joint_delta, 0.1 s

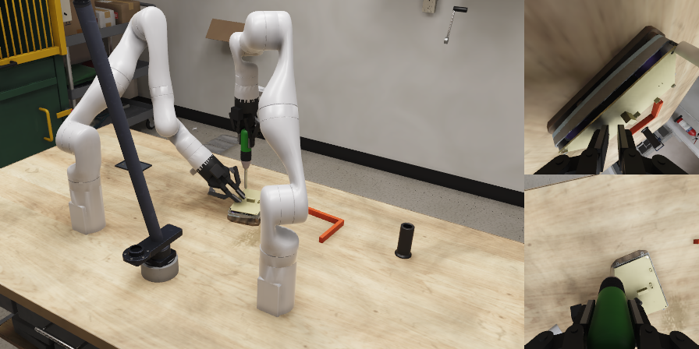R joints 41 36 0 74 1 69 -52, 474 33 217, 3 2 -100, -18 -98 -2, 36. L joints 0 51 -29 137 -145 35 72, 378 4 63, 18 -72 -67, 81 -28 52, 13. Camera -912 -861 917, 77 46 -45, 52 -85 2

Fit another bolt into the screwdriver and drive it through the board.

R499507500501498500501490 L506505507498494505504499
